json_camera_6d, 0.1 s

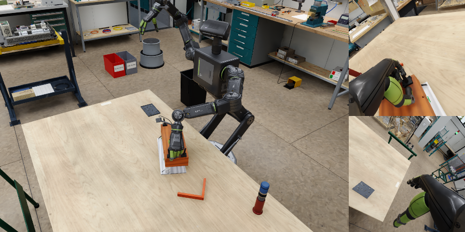R -170 -586 1894, -2 83 56, -84 29 -45, 96, tips 15 -12 123, 21 106 124, 4 106 125, -13 107 122, -28 104 102. L -24 217 1439, -21 82 53, -11 -56 82, 19, tips 17 -23 106, 17 -71 108, 6 -44 74, -10 -40 66, -21 -39 59. Base. Camera 1103, 2 -83 -56
{"right": {"position": [-0.170, -0.586, 1.894], "rotation": [0.538, 0.480, -0.693, -0.843, 0.291, -0.453], "gripper": 0.096, "thumb": [0.015, -0.012, 0.123], "index": [0.021, 0.106, 0.124], "middle": [0.004, 0.106, 0.125], "ring": [-0.013, 0.107, 0.122], "little": [-0.028, 0.104, 0.102]}, "left": {"position": [-0.024, 0.217, 1.439], "rotation": [-0.972, -0.115, -0.205, -0.108, -0.556, 0.824], "gripper": 0.019, "thumb": [0.017, -0.023, 0.106], "index": [0.017, -0.071, 0.108], "middle": [0.006, -0.044, 0.074], "ring": [-0.010, -0.040, 0.066], "little": [-0.021, -0.039, 0.059]}, "base": [0.000, 0.000, 0.000]}

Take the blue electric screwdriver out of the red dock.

{"right": {"position": [-0.170, -0.586, 1.894], "rotation": [0.538, 0.480, -0.693, -0.843, 0.290, -0.453], "gripper": 0.096, "thumb": [0.015, -0.012, 0.123], "index": [0.021, 0.106, 0.124], "middle": [0.004, 0.106, 0.125], "ring": [-0.013, 0.107, 0.122], "little": [-0.028, 0.104, 0.102]}, "left": {"position": [-0.023, 0.203, 1.430], "rotation": [-0.972, -0.116, -0.205, -0.108, -0.556, 0.824], "gripper": 0.019, "thumb": [0.016, -0.023, 0.106], "index": [0.017, -0.071, 0.108], "middle": [0.006, -0.044, 0.074], "ring": [-0.010, -0.040, 0.066], "little": [-0.021, -0.039, 0.059]}, "base": [0.000, 0.000, 0.000]}
